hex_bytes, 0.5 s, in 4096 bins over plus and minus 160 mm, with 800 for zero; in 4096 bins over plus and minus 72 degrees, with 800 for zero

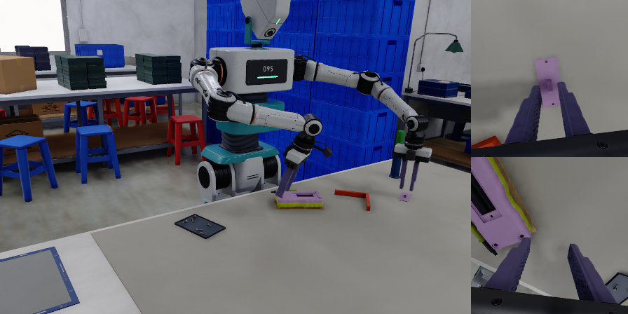R 183 545 1329, -28 95 13, -45 -1 -89, 58. L 702 593 1514, 0 100 0, 84 0 -54, 26. Base. Camera 1401, 1 31 95, 100 -3 0

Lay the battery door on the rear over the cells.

8008008008008008008CB8008008B68008007F2CC0800800800
